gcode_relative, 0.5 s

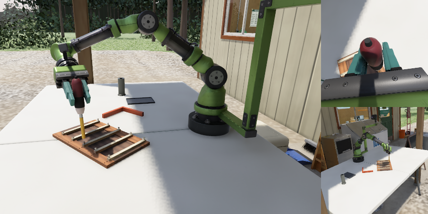R 479 110 180, -29 78 -55, 94 35 0, 35. Camera 393 787 382, -22 -92 -33, -97 22 2

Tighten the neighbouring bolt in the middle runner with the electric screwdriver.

G91 G1 X1.0 Y-2.0 Z-8.1 A0.0 B0.0 C0.0 S24.9
